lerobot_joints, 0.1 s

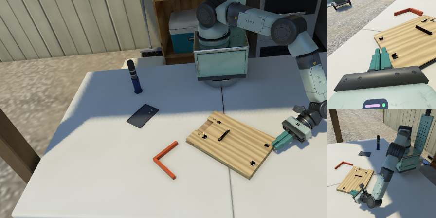R joints -49 85 -13 63 -58 72 -37, 536 180 816, 50 -80 -34, -85 -53 0, 6. Camera 1205 -51 1654, -72 -19 -67, -10 98 -16
{"j1.pos": -49.1, "j2.pos": 84.5, "j3.pos": -12.5, "j4.pos": 63.2, "j5.pos": -58.4, "j6.pos": 72.2, "j7.pos": -36.6, "grip.pos": 7}

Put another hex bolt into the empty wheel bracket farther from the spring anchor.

{"j1.pos": -49.5, "j2.pos": 83.9, "j3.pos": -12.6, "j4.pos": 64.8, "j5.pos": -58.5, "j6.pos": 71.7, "j7.pos": -35.7, "grip.pos": 12}
